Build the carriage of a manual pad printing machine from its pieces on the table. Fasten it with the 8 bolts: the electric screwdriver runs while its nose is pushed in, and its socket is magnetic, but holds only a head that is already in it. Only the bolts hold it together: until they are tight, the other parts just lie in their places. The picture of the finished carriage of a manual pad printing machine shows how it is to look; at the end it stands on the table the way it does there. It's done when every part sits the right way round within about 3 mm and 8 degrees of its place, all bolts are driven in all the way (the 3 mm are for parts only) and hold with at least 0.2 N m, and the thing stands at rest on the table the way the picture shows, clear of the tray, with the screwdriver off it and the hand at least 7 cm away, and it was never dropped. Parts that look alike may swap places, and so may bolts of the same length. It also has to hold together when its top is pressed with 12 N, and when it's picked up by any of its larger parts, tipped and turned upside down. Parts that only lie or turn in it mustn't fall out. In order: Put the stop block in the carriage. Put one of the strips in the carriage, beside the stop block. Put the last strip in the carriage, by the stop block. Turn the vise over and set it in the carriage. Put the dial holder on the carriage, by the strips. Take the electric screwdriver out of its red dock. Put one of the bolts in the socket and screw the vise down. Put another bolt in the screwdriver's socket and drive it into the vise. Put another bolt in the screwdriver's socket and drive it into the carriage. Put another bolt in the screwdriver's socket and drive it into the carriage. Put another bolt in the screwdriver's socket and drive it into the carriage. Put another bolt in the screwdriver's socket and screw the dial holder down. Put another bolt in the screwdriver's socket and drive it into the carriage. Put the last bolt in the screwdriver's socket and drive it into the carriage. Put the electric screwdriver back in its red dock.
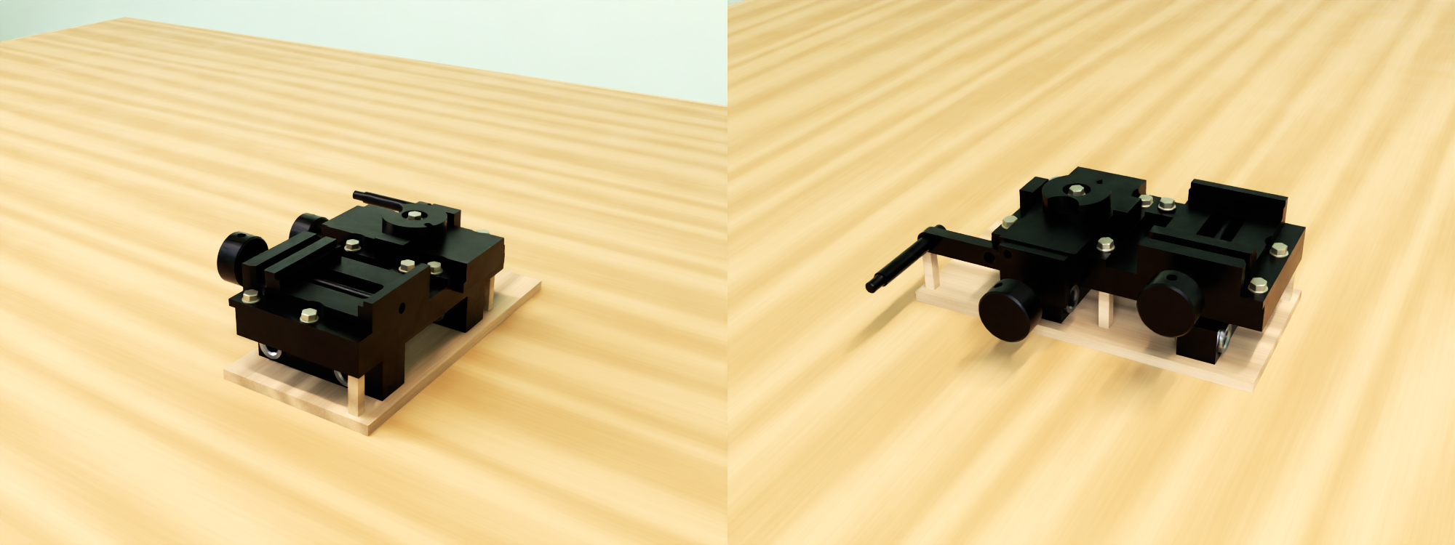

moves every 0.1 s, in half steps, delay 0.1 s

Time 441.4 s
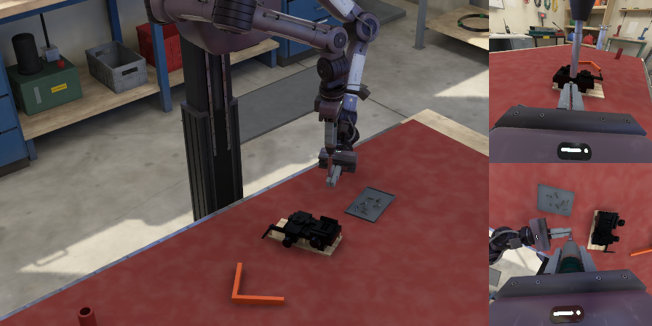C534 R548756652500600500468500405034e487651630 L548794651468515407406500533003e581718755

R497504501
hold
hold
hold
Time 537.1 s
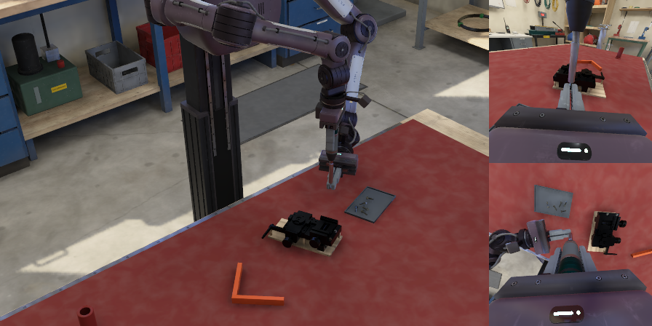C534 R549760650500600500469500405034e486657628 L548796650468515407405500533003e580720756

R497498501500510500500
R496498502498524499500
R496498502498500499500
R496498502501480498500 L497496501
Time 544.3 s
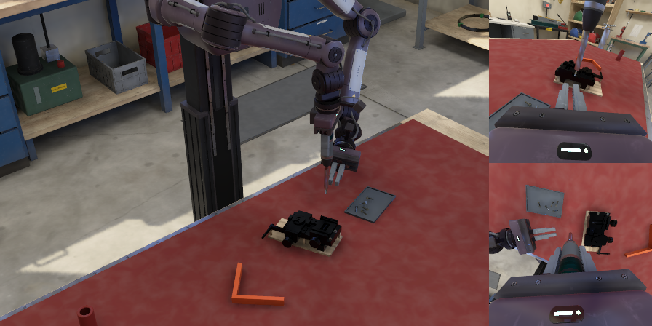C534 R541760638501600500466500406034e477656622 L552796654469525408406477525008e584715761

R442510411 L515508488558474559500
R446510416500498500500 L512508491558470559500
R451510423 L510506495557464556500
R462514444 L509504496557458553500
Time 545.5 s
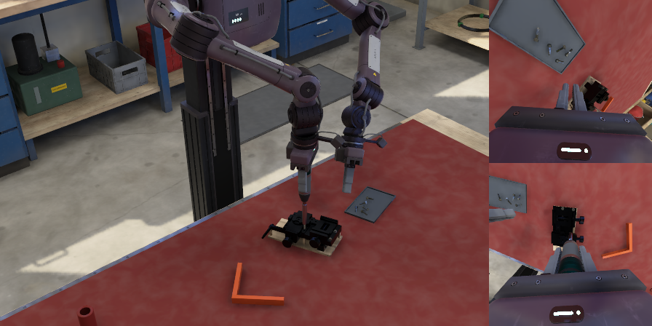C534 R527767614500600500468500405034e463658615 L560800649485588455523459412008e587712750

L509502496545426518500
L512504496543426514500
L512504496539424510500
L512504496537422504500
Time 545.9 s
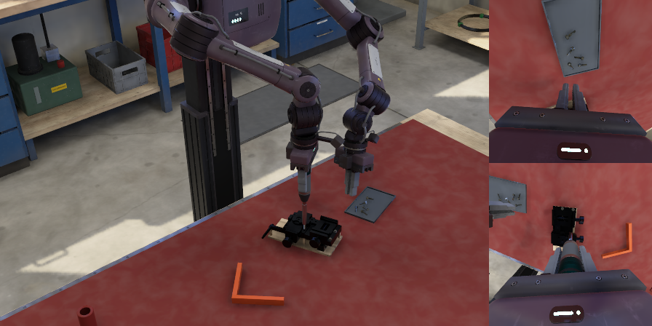C534 R527767614500600500468500405034e463658615 L563801648493598479573490432008e580717736

L511504497538422500500
L509510496530438497500
L504524498516464496500
L503524499507482497500
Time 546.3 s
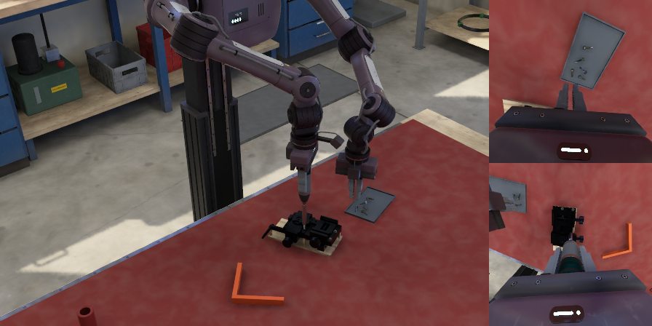C534 R527767614500600500468500405034e463658615 L565804646499600498595500470008e572718721

L501510503503494499500
hold
hold
hold
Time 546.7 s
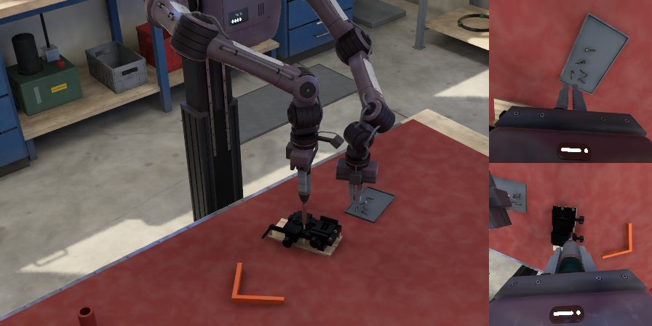C534 R527767614500600500468500405034e463658615 L566806646500600500596500472008e571718720

hold
hold
hold
hold
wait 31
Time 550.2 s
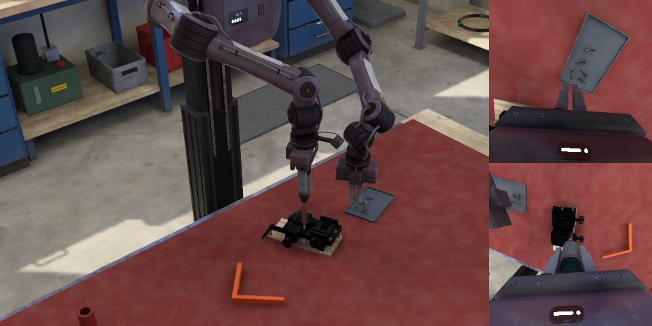C534 R527767614500600500468500405034e463658615 L566806646500600500596500472008e571718720

hold
hold
hold
hold
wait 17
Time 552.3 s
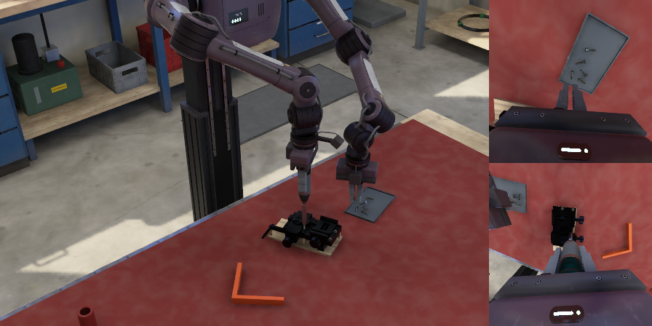C534 R527767614500600500468500405034e463658615 L566806646500600500596500472008e571718720

hold
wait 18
R499498506
R498502511
R496504510
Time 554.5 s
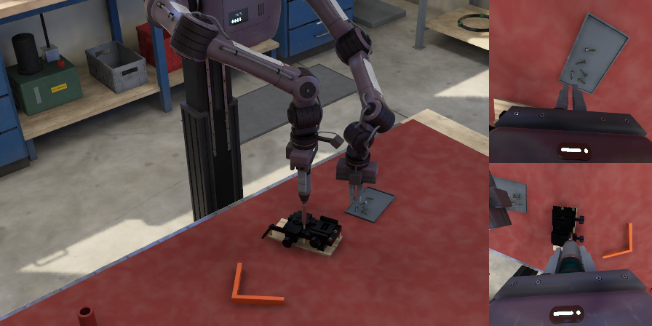C534 R527768615500600500468500405034e463658615 L566806646500600500596500472008e571718720

R497504505
R498504503
R498504503
R498502503
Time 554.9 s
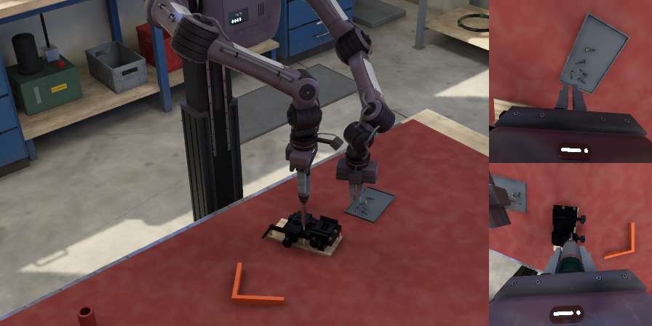C534 R526770616500600500468500405034e463659615 L566806646500600500596500472008e571718720

R501502503
R500506504
R498508503
R498506503
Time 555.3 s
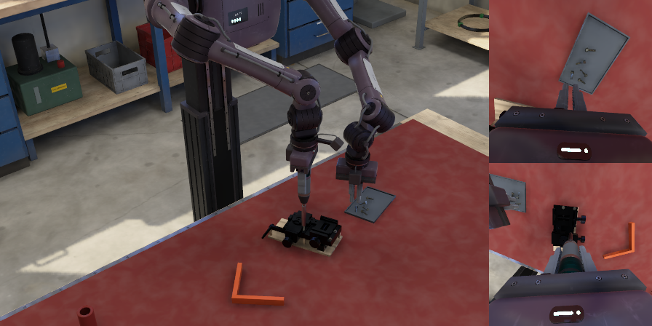C534 R527770616500600499468499405034e464659615 L566806646500600500596500472008e571718720

hold
hold
R498496503
hold
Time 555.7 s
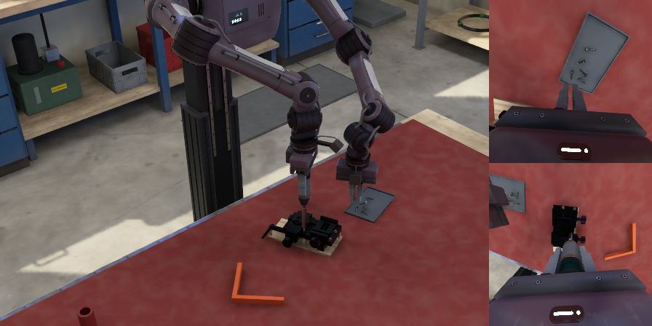C534 R527771616500600499468500405034e464660615 L566806646500600500596500472008e571718720

hold
hold
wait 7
R498498503
R498504503
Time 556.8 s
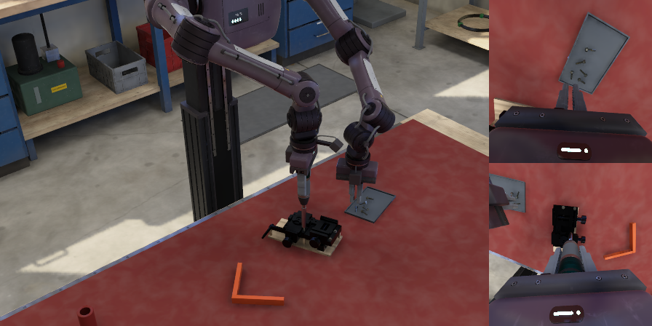C534 R527771616501600499468500405034e464660615 L566806646500600500596500472008e571718720

R498508503
R499510502
R498510503
R497514505503500499500
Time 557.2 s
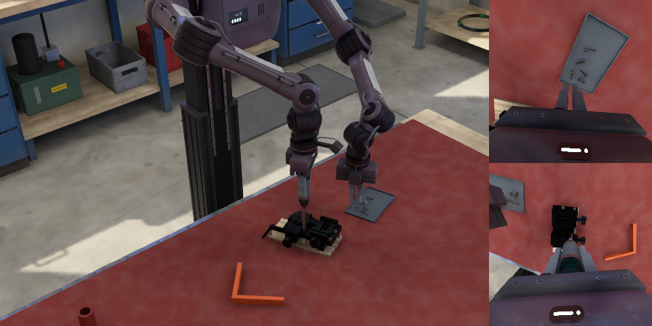C534 R527773616500600499468499405034e464661615 L566806646500600500596500472008e571718720

R497514505
R497512505
R497514505
hold
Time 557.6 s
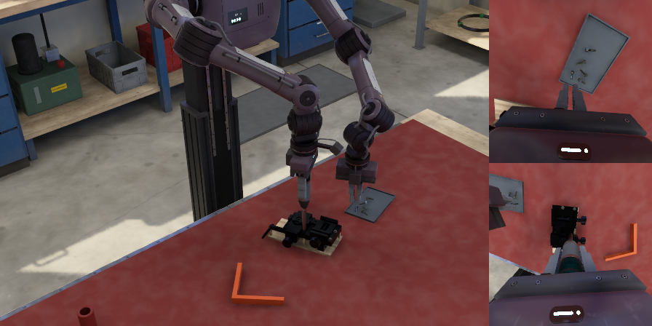C534 R527774616500600499468499405034e465662616 L566806646500600500596500472008e571718720

R497516505
hold
hold
hold
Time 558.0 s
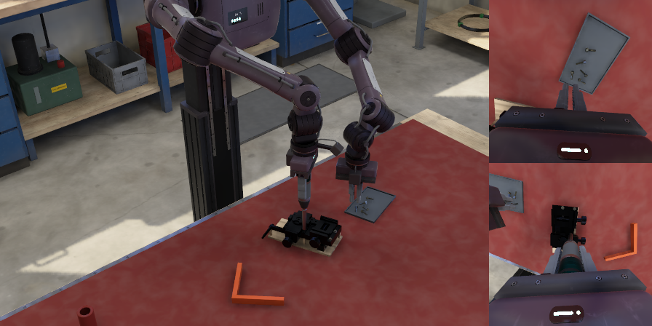C534 R527774616500600499468499405034e465662616 L566806646500600500596500472008e571718720

R495516504
hold
hold
hold
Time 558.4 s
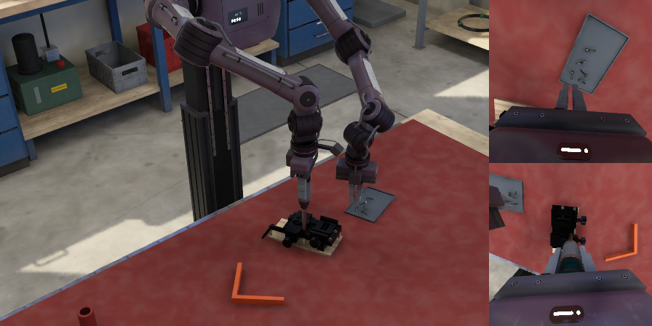C534 R527774615500600499468499405034e465662616 L566806646500600500596500472008e571718720

hold
R497516505
hold
hold
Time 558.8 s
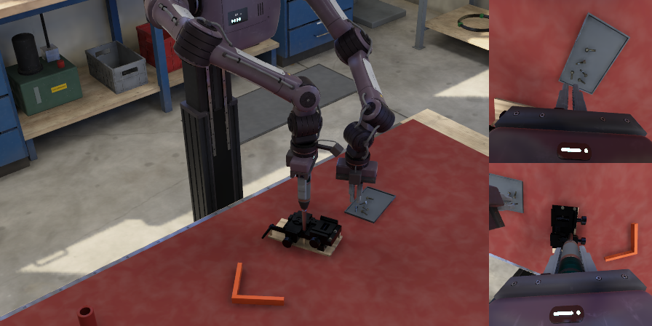C534 R527774615500600499467499405034e465662616 L566806646500600500596500472008e571718720

hold
R497516505
hold
R496516507
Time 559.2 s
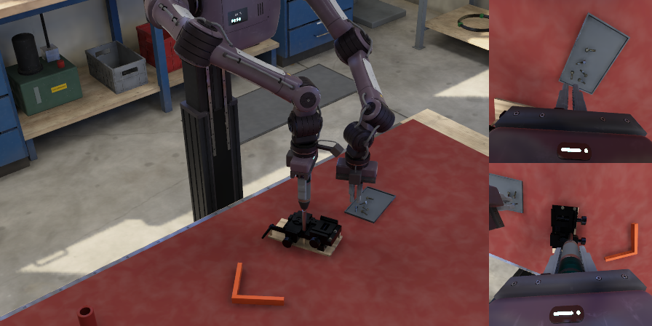C534 R527774615500600499467499405034e465662616 L566806646500600500596500472008e571718720

hold
hold
R495516504
hold
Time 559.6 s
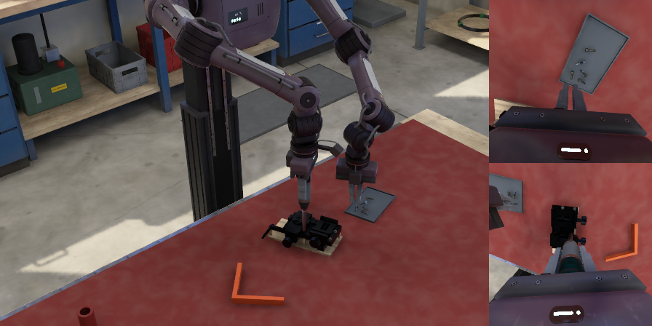C534 R527775616500600499468499405034e465662616 L566806646500600500596500472008e571718720

R497516505
hold
hold
R496516507
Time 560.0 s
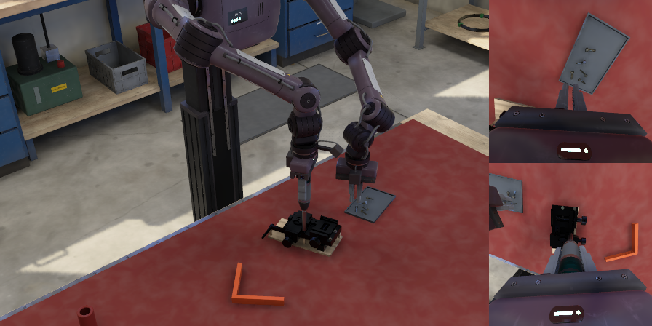C534 R527775615500600499467499405034e465663616 L566806646500600500596500472008e571718720

hold
hold
R497516505
hold
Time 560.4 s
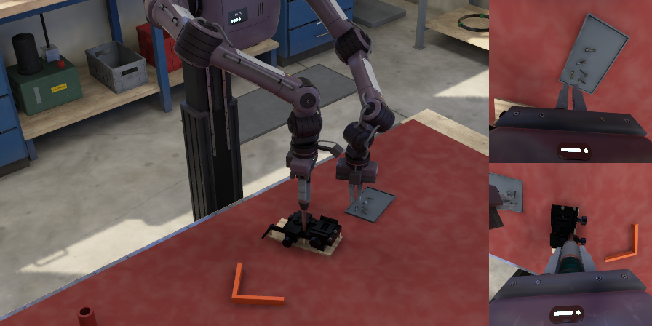C534 R527775615500600499468499405034e465663616 L566806646500600500596500472008e571718720

hold
hold
hold
hold
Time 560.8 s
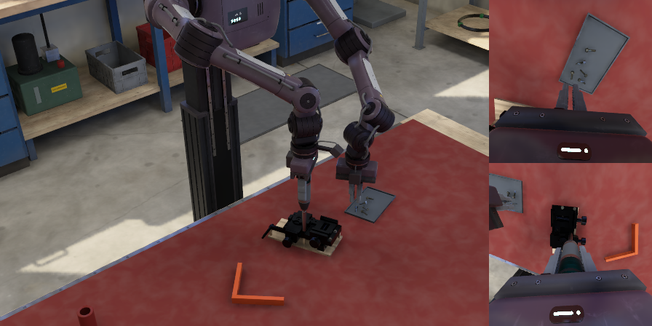C534 R527775615500600499467499405034e465663616 L566806646500600500596500472008e571718720

hold
hold
hold
Re459598494
hold
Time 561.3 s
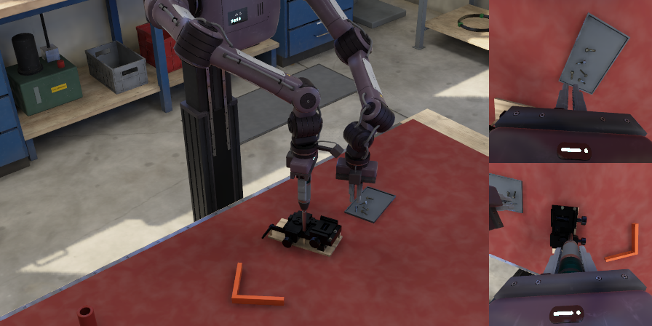C534 R527775616500600499468499405034e463668615 L566806646500600500596500472008e570717720

R493516503 L499500502
hold
hold
hold
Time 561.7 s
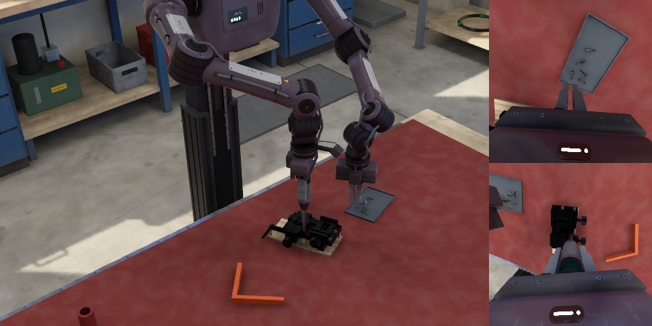C534 R527775615501600499468499405034e460674615 L565806646500600500596500472008e570717720

hold
hold
hold
hold
hold
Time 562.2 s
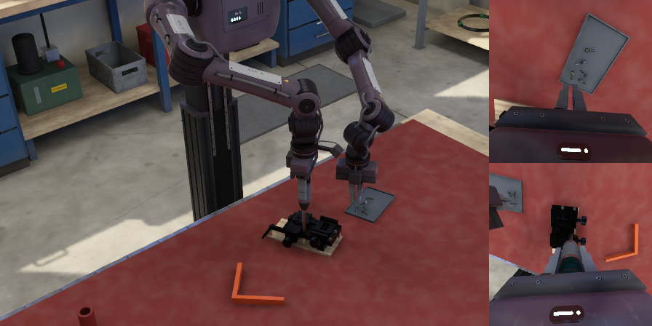C534 R527775615500600499468499405034e460674615 L566806646500600500596500472008e570717720

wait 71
R497512505 L501510503
R497504505 L505530508
R497490505 L504540509
R497472505 L502536508
